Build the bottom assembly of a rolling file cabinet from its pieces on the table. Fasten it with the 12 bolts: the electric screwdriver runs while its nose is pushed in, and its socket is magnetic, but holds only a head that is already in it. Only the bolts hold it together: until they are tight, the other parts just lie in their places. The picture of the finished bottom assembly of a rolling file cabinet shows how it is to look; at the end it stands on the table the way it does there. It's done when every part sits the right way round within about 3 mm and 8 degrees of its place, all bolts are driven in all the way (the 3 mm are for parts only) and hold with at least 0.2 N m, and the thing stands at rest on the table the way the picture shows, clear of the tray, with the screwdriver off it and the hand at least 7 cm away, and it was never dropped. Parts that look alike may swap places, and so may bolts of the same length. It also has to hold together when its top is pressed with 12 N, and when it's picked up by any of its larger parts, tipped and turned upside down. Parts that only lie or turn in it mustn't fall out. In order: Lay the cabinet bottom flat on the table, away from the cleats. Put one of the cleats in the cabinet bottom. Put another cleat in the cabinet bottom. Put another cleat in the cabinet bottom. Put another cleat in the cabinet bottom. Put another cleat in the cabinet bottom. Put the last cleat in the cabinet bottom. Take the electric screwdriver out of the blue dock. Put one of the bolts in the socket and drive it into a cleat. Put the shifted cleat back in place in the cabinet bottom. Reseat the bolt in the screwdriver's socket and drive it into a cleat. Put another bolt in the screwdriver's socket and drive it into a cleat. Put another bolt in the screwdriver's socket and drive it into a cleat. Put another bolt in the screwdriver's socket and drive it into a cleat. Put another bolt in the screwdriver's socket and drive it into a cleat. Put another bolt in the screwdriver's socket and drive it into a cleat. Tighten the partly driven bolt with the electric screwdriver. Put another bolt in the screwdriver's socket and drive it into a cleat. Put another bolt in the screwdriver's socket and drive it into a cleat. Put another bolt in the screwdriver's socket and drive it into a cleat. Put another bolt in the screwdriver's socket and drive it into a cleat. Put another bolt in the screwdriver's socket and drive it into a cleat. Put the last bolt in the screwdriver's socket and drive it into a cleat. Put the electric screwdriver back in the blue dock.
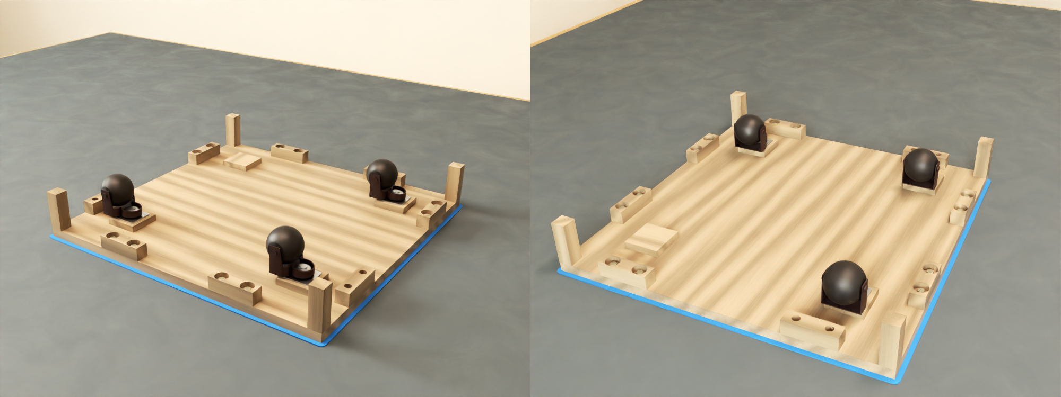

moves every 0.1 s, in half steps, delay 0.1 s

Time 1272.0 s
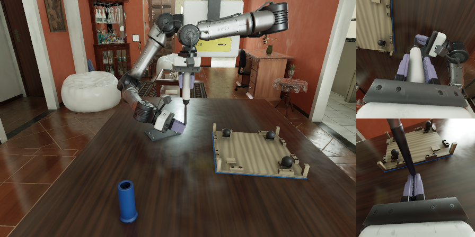C523 R510595451592535481480498402002e437572535 L512553452497600499401498512030e590492471

hold
hold
hold
hold
hold
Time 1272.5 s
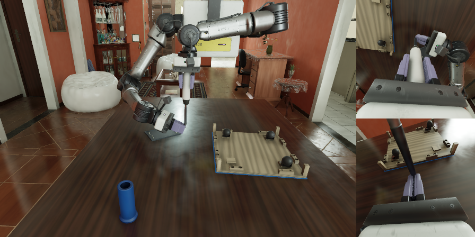C523 R510595451592536482481499402002e437572535 L512553452498600499401498512030e590492471

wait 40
R500500500500500500514
R500500500500500500508
hold
hold
hold
hold
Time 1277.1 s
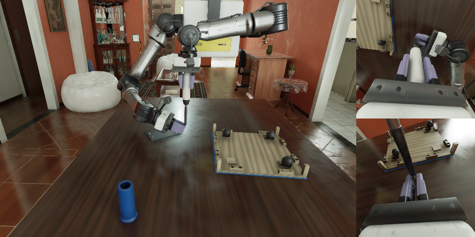C523 R510595451592536482481499402009e437572535 L513554452498600499401498513030e590493471

hold
R484500503
R463498510501500503500
R454498518503502516500
